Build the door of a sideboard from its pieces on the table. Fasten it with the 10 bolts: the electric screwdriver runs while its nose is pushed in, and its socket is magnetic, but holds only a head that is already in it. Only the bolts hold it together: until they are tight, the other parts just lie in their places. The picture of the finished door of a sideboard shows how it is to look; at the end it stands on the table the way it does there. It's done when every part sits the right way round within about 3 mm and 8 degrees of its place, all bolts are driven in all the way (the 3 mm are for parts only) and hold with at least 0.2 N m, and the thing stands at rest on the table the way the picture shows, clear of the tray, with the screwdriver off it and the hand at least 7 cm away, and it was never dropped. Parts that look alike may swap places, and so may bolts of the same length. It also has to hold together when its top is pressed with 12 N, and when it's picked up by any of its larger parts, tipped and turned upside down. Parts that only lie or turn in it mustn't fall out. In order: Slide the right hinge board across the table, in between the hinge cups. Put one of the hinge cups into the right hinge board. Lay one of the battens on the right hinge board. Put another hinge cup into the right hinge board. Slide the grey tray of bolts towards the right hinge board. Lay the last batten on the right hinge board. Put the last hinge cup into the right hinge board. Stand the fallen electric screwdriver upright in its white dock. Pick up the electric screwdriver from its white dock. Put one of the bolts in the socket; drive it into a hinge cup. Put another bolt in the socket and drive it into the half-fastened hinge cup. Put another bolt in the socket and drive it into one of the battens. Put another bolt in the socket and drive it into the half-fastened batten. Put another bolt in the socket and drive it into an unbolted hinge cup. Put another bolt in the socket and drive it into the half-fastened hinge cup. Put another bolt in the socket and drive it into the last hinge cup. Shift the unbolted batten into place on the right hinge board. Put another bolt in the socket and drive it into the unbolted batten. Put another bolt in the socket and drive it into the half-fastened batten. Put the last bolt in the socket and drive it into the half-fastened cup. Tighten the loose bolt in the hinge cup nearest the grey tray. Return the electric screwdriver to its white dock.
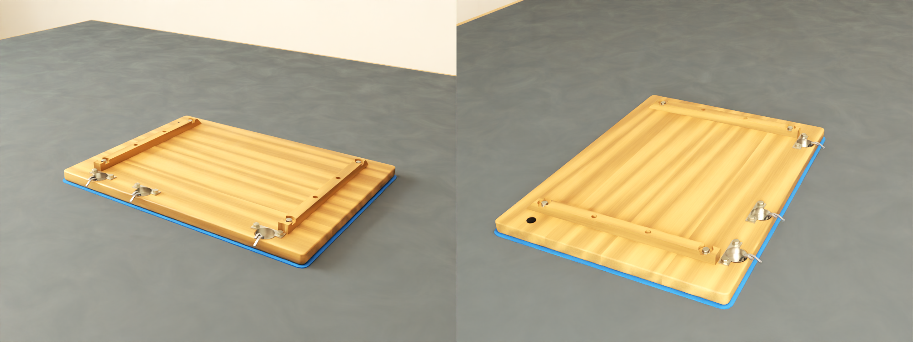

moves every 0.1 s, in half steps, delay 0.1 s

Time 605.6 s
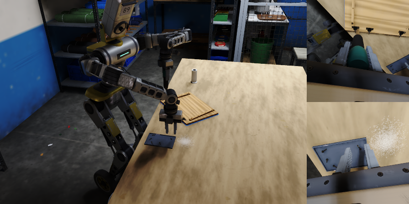C531 R519716529500600500597500476030e453629526 L517677613500600500534500406036e551631676

hold
R500504500
hold
R500500500
hold
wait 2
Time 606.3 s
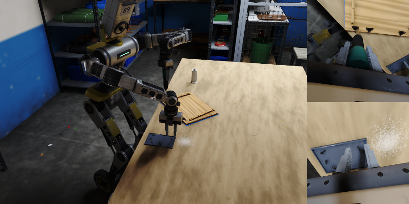C531 R519718529500600500597500476030e454631527 L517677613500600500534500406036e551631676

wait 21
R500500500500500500493
R500504500500502500500 L501500498
R500510500500506500490 L503500500
R500518500500508500500 L506504500
R502522501500508500500 L507506501
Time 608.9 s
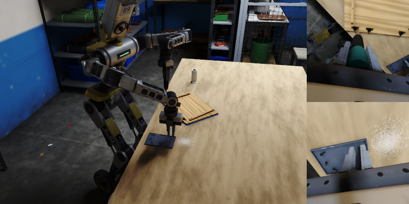C531 R519720529500600500596500472013e454632527 L517678613500600500534500406036e551632676

R502520501500506500500 L504504501
R500516500 L503504500
R498510499
R498506499
L500500500
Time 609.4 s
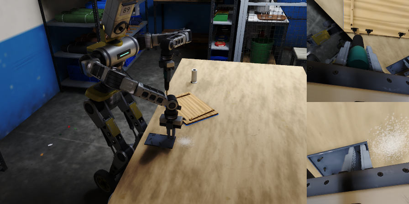C531 R519723529500600500595500470013e455634527 L518679613500600500534500406036e551632677

R500502500500500500494
hold
L502500501
hold
R500502500500500500495
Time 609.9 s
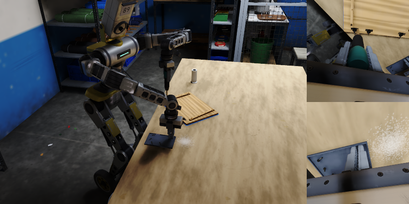C531 R519723529500600500595500470004e455635527 L518679613500600500534500406036e551632677

hold
hold
L500500503
L499502502
hold
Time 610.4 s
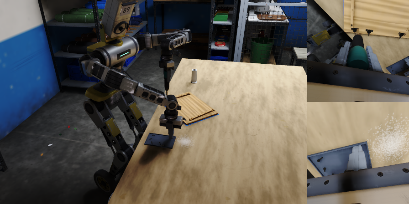C531 R519723529500600500595500470000e455634527 L518679614500600500534500406036e551633677

hold
L500498497
hold
L501500498
hold
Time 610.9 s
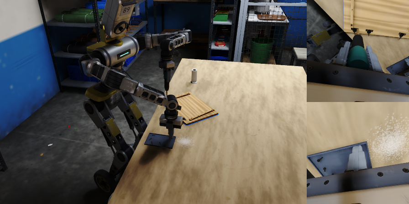C531 R519723529500600500595500470000e455634527 L518679613500600501534501406036e551633677

hold
L500500500
hold
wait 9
L500500500
L500504500
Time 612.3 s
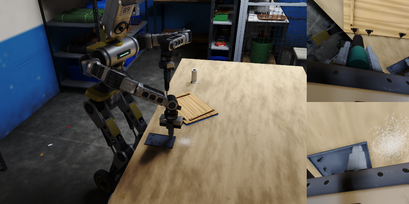C531 R519723529500600500595500470000e455634527 L518680614500600500534500406036e551633677

L500506500
L500506500
L500504500
hold
hold
hold
L500502500
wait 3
Le501532496
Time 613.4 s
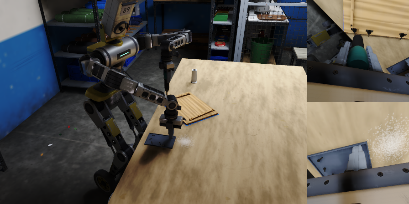C531 R519723529500600500595500470000e455635527 L518681614500600500534500406036e551634677

hold
hold
hold
R500502500500500500514
R500502500500500500513
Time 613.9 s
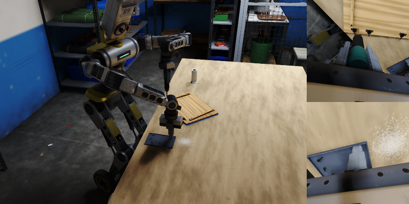C531 R519723529500600500595500470013e455635527 L518681614500600500534500406036e551637676

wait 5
R500500500
R501498498
R501490498
R500482500500500500512
R500476500
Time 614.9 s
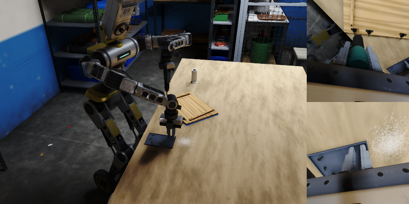C531 R519722529500600500595500470016e455635527 L518681614500600500534500406036e551637676

R500476500500500500505
R500482500
R500490500
hold
hold
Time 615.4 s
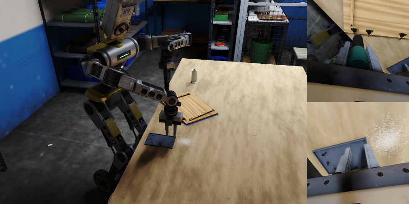C531 R519717529500600500595500470030e453632527 L518681614500600500534500406036e551637676

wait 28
R500498500
R496492499
R491486498500500500514
R487480494
R483472493500500500517
R475464492
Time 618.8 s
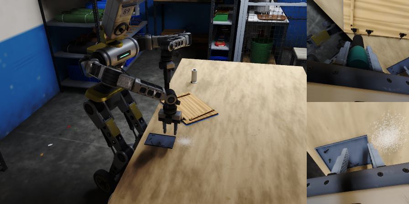C531 R517715528500600500595500470044e451630525 L518681614500600500534500406036e551637676

R471458491500498500520
R468452488
R468450488500498500516
R470454489
R475462492502498501514
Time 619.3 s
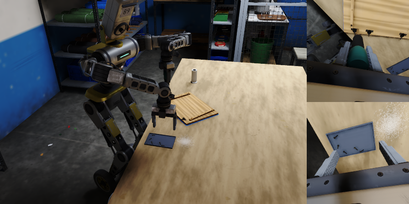C531 R509703525501600499596499471096e441622522 L518681614500600500534500406036e551637676

R480468493
R484476494
R488484495
R494490498
hold
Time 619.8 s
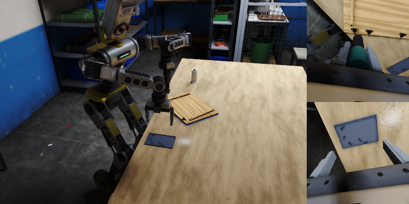C531 R504695524500600500596500472110e435618520 L518681614500600500534500406036e551637676

hold
hold
hold
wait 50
R500500500500498500500
R499500502500492500500
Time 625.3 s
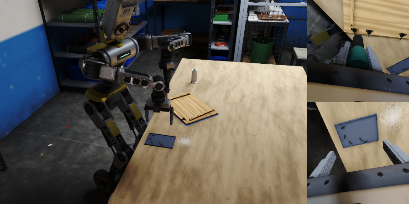C531 R504694523500600500596500472110e435618520 L518681614500600500534500406036e551637676

R497502500500486500500
R497502500500478500500
R496502499500466500492
R496502499500458500500
R496502499500450500489
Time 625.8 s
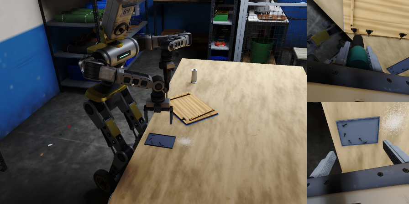C531 R503694523500600500599500490108e434619520 L518681614500600500534500406036e551637676

R494502500500444500500e494502498
R494504500500442500496
R494504500500442500500
R494506500500440500495
R494506500500440500500
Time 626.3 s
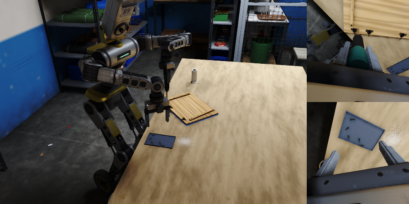C531 R501695523500600500591500541093e432621519 L518681614500600500534500406036e551637676

R494508498500442500495
R494508498500442500500
R494508500500440500495e494504498
R494508500500440500500
R494506500500442500495
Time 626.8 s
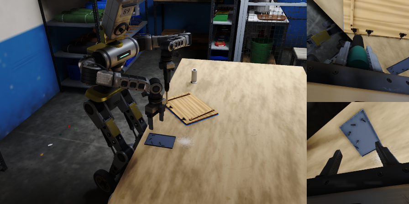C531 R500697523500600500555500583078e431623517 L518681614500600500534500406036e551637676

R493508499500442500500
R493510499500440500495
R494510500500440500500
R494510500500440500495
R494512500500442500500e496504499
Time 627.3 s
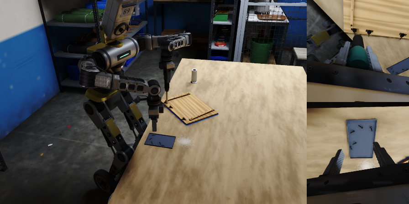C531 R498699523500600500502500600068e429626516 L518681614500600500534500406036e551637676

R493512499500442500495
R493512499500440500500
R494512500500440500495
R494512500502440501500
R496512499502442501495
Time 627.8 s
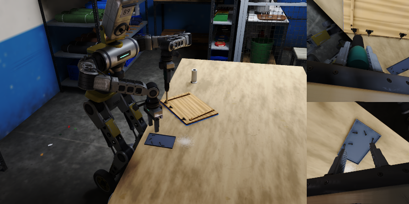C531 R496703523500600500448501585053e427628516 L518681614500600500534500406036e551638676

R494514498500442500500
R493516499500440500495e496504499
R493516499500440500500
R496514499500440500495
R494516500500442500500
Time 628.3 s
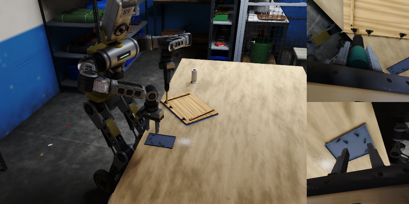C531 R495706523500600500410500544043e426630515 L518681614500600500534500406036e551638676

R494518500500442500492
R494520500500446500500
R496522499500452500500
R496524499500460500500
R496524499500470500500e503504500
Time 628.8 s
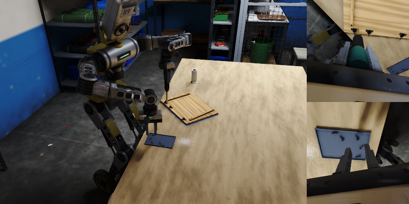C531 R493712523500600500400500493030e425633514 L518681614500600500534500406036e551638676

R497520500500480500500
R500516500500488500500
R500514500
R500510500
hold
